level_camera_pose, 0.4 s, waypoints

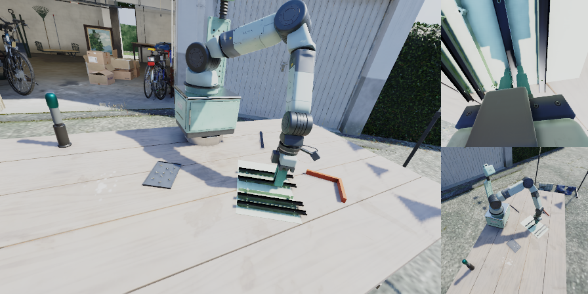R 257 423 579, -1 100 0, 10 0 99, 13. Camera 451, 5 47 88, 99 -11 0
R564606395499600500510500599013

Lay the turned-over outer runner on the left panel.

R564606395499600500510500599028
